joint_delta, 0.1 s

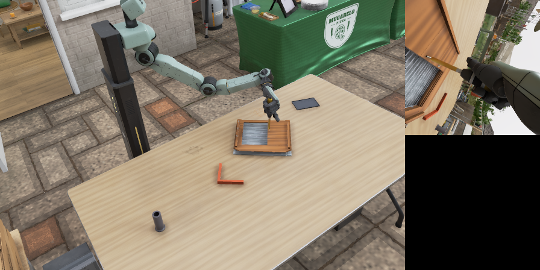R joints 37 51 57 -71 -91 -9, 470 -590 178, -88 -31 -35, 35 -93 -6, 0, tips 80 114 94, 28 39 86, 7 37 70, -15 36 62. Torso joints 483. Base. Camera -449 -1860 1331, 31 71 -63, 88 -47 -10

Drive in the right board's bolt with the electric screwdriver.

R500500501502500501501t499500501i500500497m500503499r500503497
